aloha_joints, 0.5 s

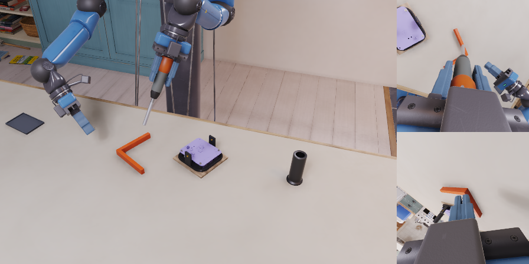R joints 1 11 68 43 -72 29, 531 -75 85, 18 65 -74, -59 -53 -61, 2. L joints -3 -9 129 12 -93 36, 454 149 266, 45 -23 -87, 39 -82 42, 37. Torso joints 791. Base. Camera 1296 537 807, -74 -24 -62, -31 95 0
[-0.059, -0.149, 2.251, 0.205, -1.615, 0.625, 0.39, 0.013, 0.192, 1.191, 0.758, -1.256, 0.507, 0.02, 0.791, 0.000, 0.000, 0.000]

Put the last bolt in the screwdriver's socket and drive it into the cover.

[-0.058, -0.150, 2.254, 0.206, -1.616, 0.624, 0.29, -0.165, 0.229, 1.083, 1.078, -1.137, 0.749, 0.03, 0.791, 0.000, 0.000, 0.000]
